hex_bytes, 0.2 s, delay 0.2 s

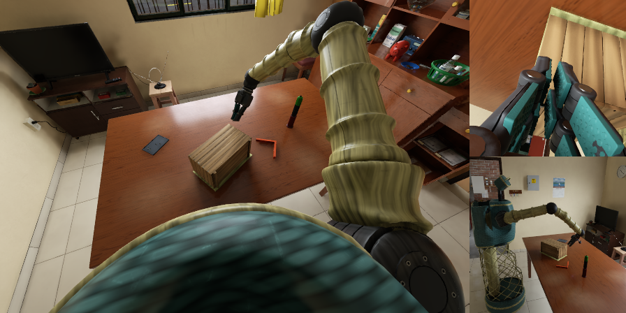R 7 639 745, -39 81 -44, 75 0 -66, 6. Base. Head -17 54. Camera 819, 0 81 59, 100 0 0

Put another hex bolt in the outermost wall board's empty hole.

7C380C858800800800F1D800800800800800
